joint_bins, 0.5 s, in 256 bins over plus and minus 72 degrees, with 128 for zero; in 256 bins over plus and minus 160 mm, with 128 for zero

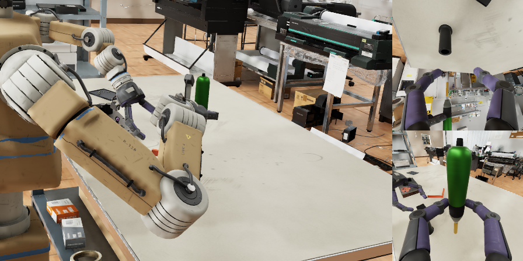R joints 45 35 -49 125 -29 -40 161, 474 -38 1048, 69 68 -25, 71 -71 1, 27, tips 0 -23 145, 0 20 146. L joints 82 56 -86 115 -45 -3 -9, 436 167 932, 33 -60 -73, 89 45 3, 63, tips 0 40 146, 0 -40 147. Torso joints 482. Base. Camera -175 -1186 1457, 46 82 -33, 88 -46 8

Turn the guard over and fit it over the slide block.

128 128 128 128 128 128 128 24 128 128 128 128 128 128 152 107 107 100 106 151 53 128 128 128 128 128 128 128 128 128 128 128
